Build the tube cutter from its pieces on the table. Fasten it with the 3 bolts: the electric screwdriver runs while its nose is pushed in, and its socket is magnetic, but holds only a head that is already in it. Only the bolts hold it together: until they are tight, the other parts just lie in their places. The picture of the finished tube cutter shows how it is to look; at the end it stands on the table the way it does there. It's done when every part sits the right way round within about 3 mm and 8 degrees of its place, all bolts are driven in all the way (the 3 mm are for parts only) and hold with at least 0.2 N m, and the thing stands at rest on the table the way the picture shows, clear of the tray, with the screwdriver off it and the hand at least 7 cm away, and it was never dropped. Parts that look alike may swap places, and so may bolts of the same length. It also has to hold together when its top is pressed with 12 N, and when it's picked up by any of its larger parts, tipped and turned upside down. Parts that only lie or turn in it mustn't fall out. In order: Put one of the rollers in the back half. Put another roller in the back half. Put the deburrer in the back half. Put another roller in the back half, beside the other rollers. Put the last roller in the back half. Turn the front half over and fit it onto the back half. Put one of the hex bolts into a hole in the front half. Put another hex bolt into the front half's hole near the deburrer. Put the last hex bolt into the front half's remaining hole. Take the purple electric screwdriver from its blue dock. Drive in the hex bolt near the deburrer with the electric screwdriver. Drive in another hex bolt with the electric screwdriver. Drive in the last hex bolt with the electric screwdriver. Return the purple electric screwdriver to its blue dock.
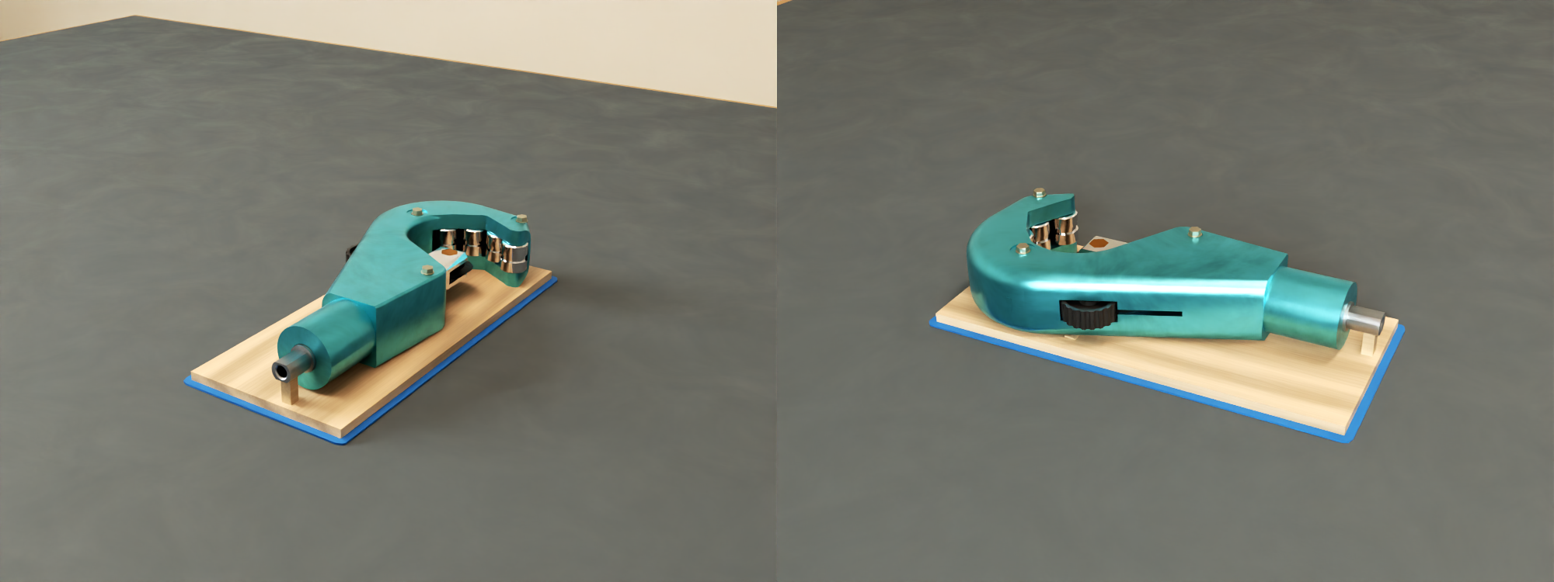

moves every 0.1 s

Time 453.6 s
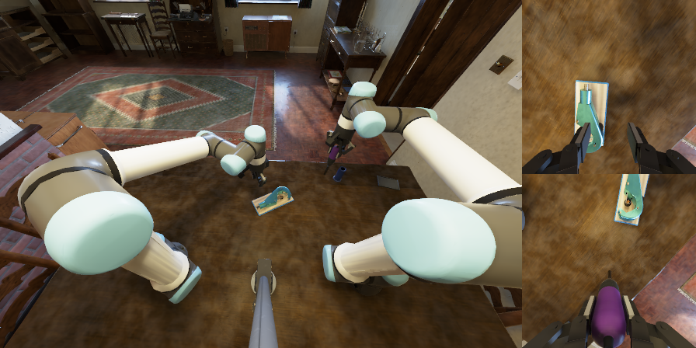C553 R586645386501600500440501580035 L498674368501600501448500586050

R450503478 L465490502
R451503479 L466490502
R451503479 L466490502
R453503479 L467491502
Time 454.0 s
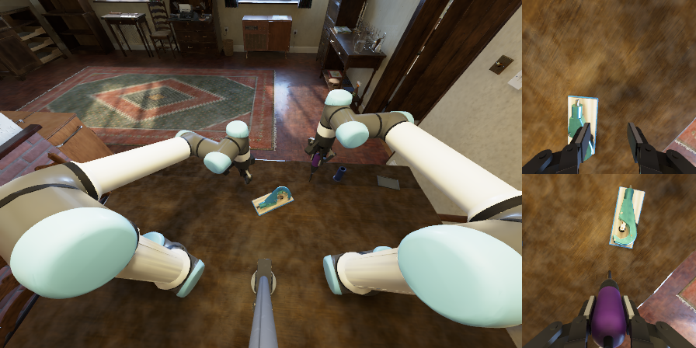C553 R565647376501600500440501580035 L483670369501600501448500586050

R454503478 L467491503
R453503478 L467491502
R453503479 L468491501
R453505480 L471490502
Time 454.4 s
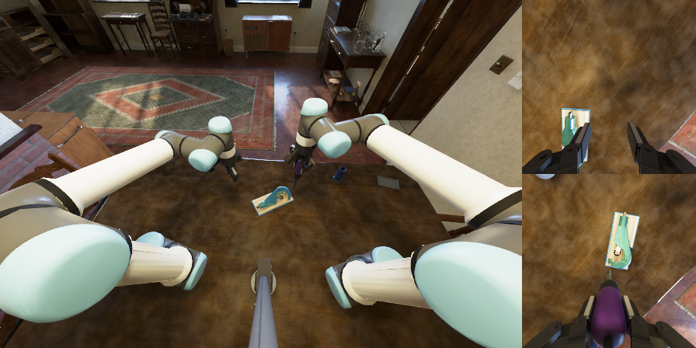C553 R546649368501600500440501580035 L470666370501600501448499586050

R454506480 L476491502
R457506481 L483494501
R464508484 L489497501
R477514490 L495498501
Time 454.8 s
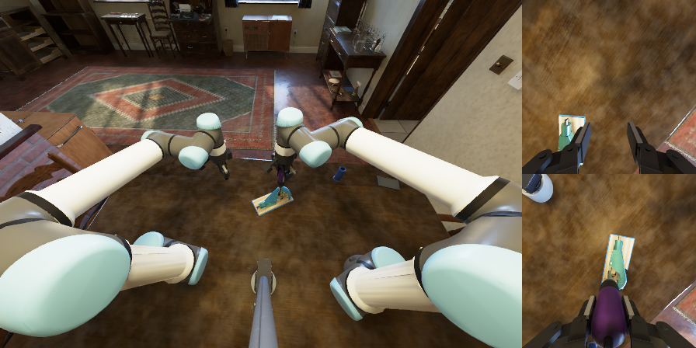C553 R525652358501600500440501580035 L460663370501600501448499586050

R491515496
R498509499
hold
hold
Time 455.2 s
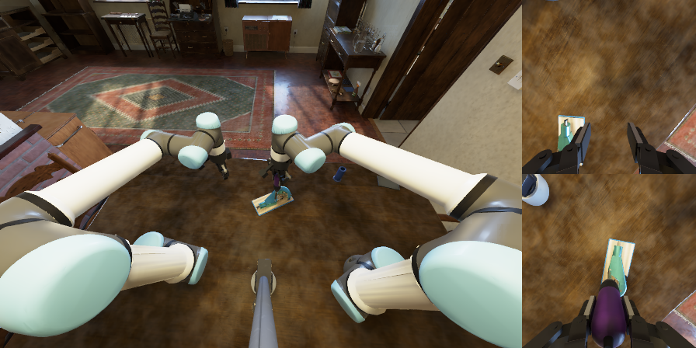C553 R523657357500600500440500580035 L460663370500600501448499586050

hold
R500499500
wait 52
R500500500
R499504501
R499507501
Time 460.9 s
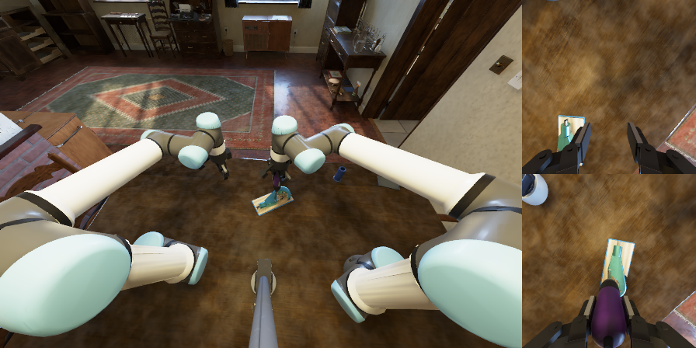C553 R523658357500600500440501580035 L460663370500600501448499586050

R500509501
R500509501
R500507501
R500505500
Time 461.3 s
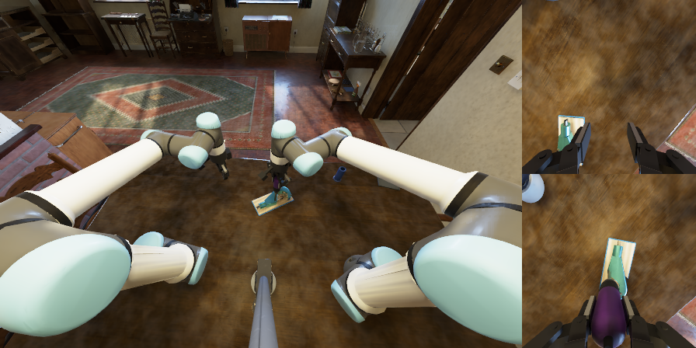C553 R523662357500600500440501580035 L460663370500600501448499586050

R500503500
R500502500
R500502500
hold
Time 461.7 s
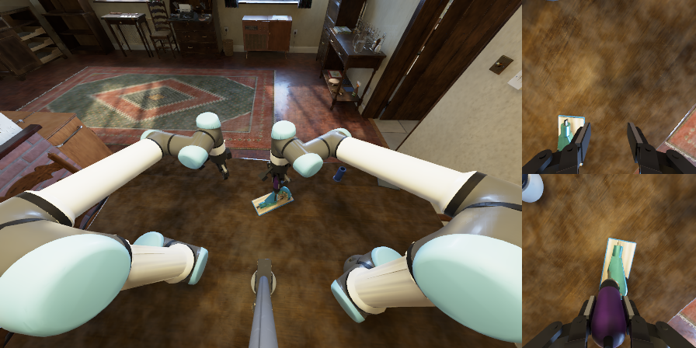C553 R523663357500600499440501580035 L460663370500600501448499586050

hold
R500502500
hold
R500503500
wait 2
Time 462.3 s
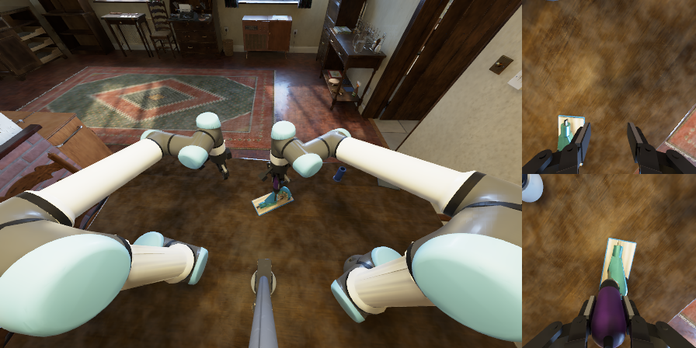C553 R523663357501600499440501580035 L460663370500600501448499586050

R500503500
R500504500
R500505500
hold
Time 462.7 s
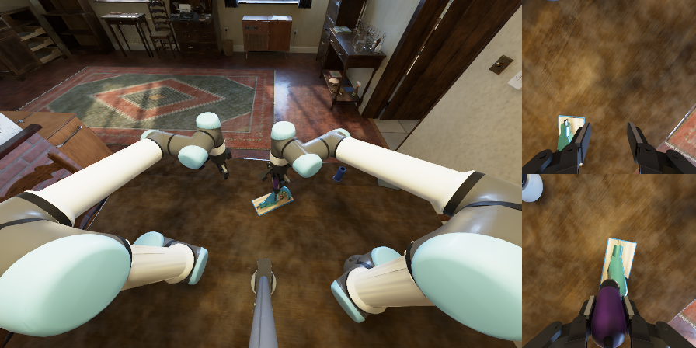C553 R523663357501600499440501580035 L460663370500600501448499586050

hold
R500504499
hold
hold
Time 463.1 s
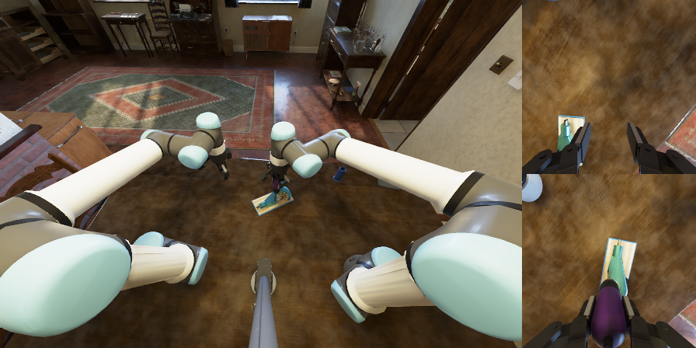C553 R523664357501600499440501580035 L460663370500600501448499586050

hold
hold
R501504500
hold
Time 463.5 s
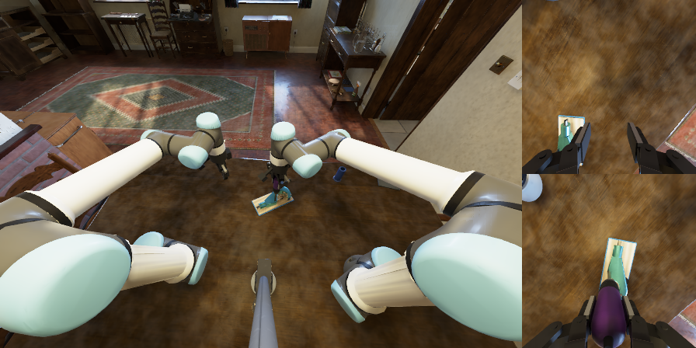C553 R523664357501600499440501580035 L460663370500600501448499586050

hold
hold
R500504500
hold
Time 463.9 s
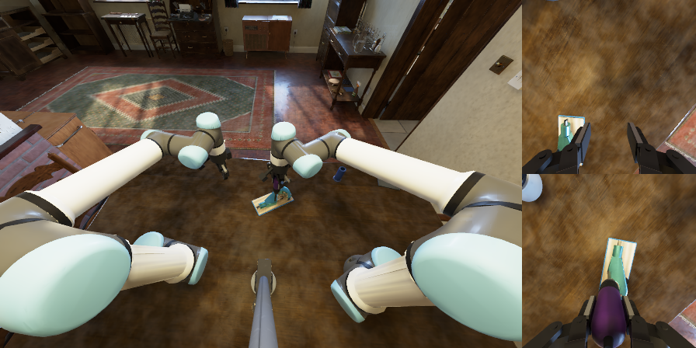C553 R523664357500600499440501580035 L460663370500600501448499586050

hold
hold
hold
hold
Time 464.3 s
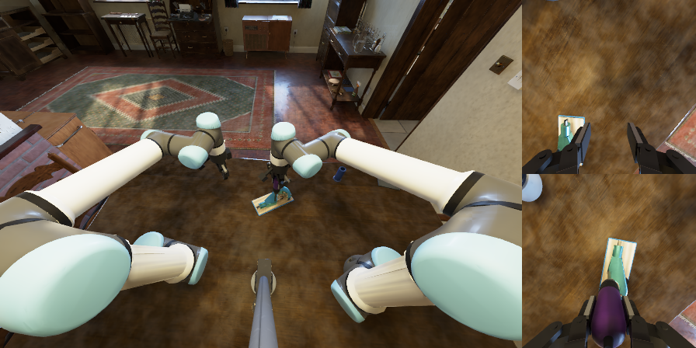C553 R523664357500600499440501580035 L460663370500600501448499586050

R500504500
hold
hold
hold
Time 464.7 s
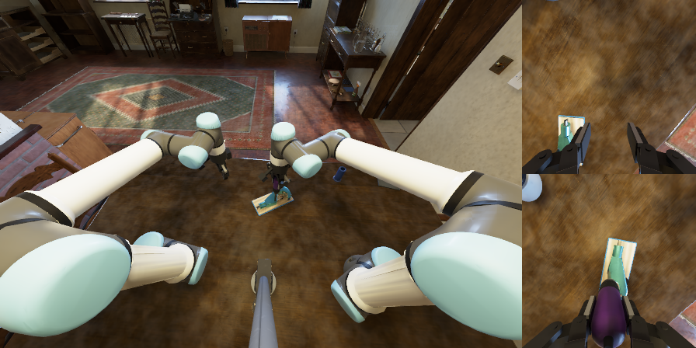C553 R523664357501600499440501580035 L460663370500600501448499586050

hold
R500504499
hold
hold
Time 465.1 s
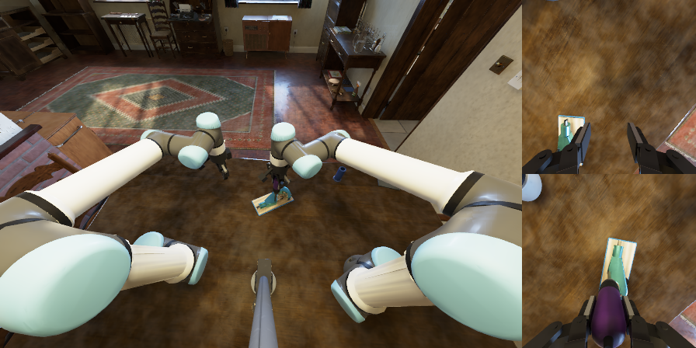C553 R523664357501600500440501580035 L460663370500600501448499586050

R500504500
hold
hold
hold
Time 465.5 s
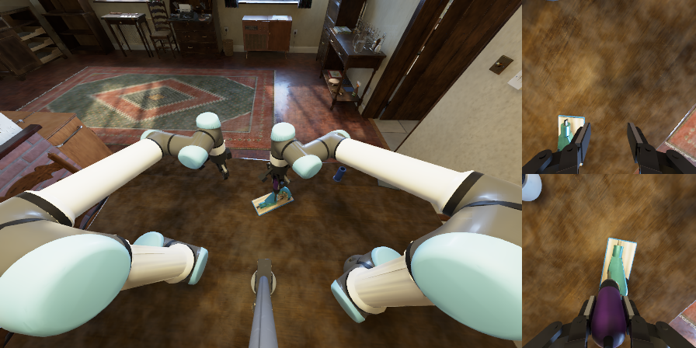C553 R523664357501600500440501580035 L460663370500600501448499586050

hold
hold
R500504500
hold
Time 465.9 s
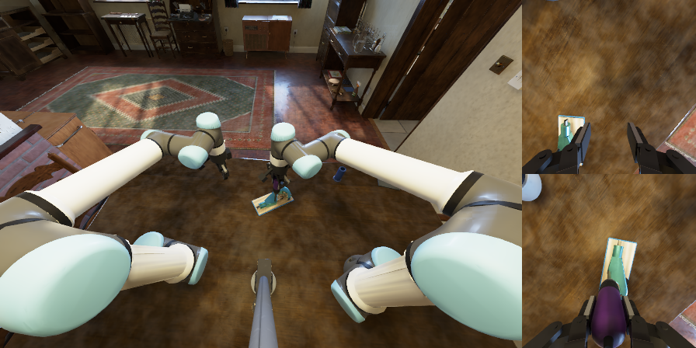C553 R523664357501600500440501580035 L460663370500600501448499586050

hold
hold
hold
R500504500
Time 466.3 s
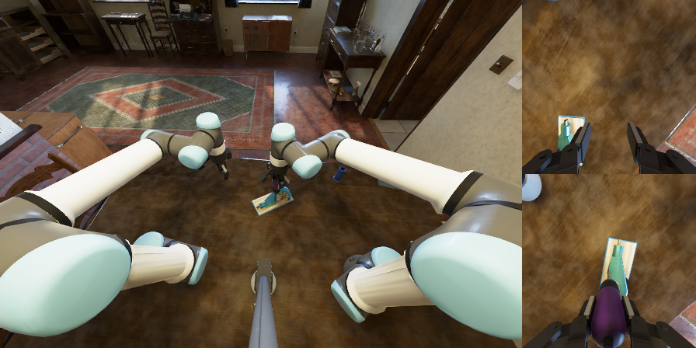C553 R523664357501600499440501580035 L460663370500600501448499586050

hold
hold
hold
hold
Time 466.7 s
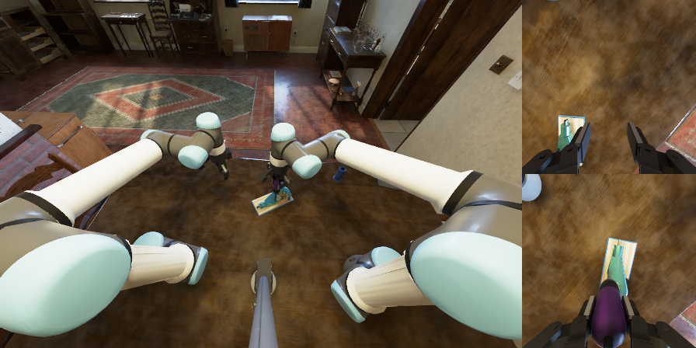C553 R523665357501600499440501580035 L460663370500600501448499586050

R500504500
hold
hold
hold
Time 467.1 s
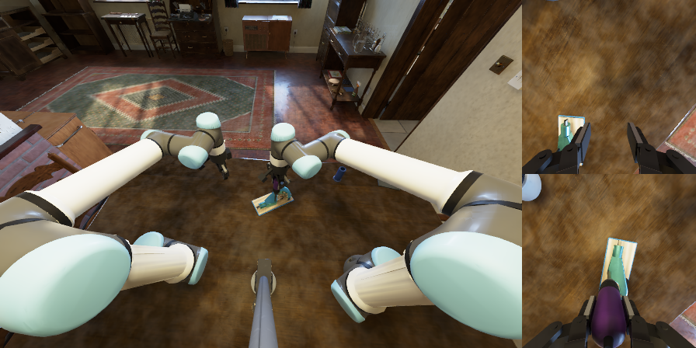C553 R523665357501600499440501580035 L460663370500600501448499586050

hold
R500504500
hold
hold
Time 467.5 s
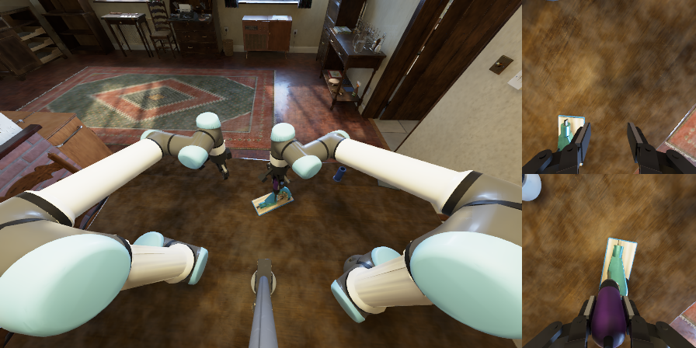C553 R523665357501600499440501580035 L460663370500600501448499586050

hold
hold
R500504500
hold
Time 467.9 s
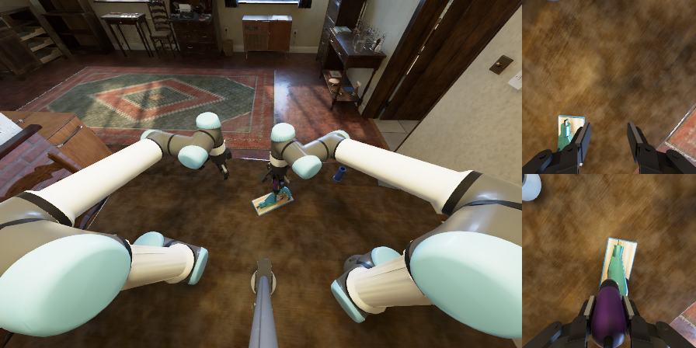C553 R523665357501600499440501580035 L460663370500600501448499586050

hold
hold
hold
hold
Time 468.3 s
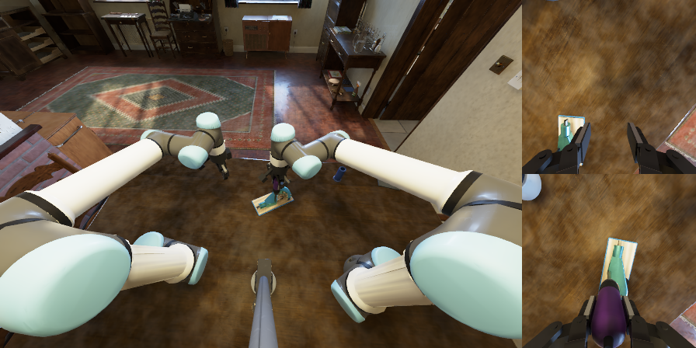C553 R523665357501600499440501580035 L460663370500600501448499586050

hold
hold
hold
hold
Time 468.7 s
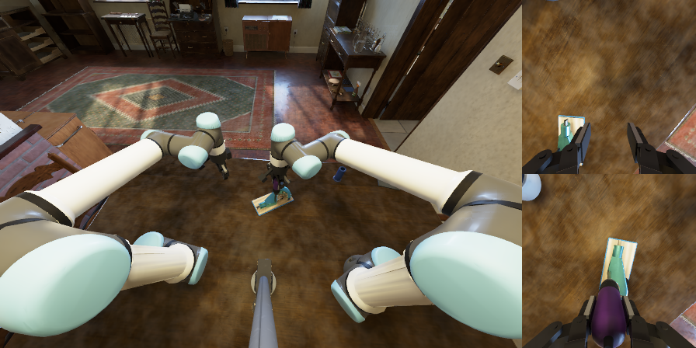C553 R523665357501600499440501580035 L460663370500600501448499586050

hold
hold
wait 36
R501502500
R501496500
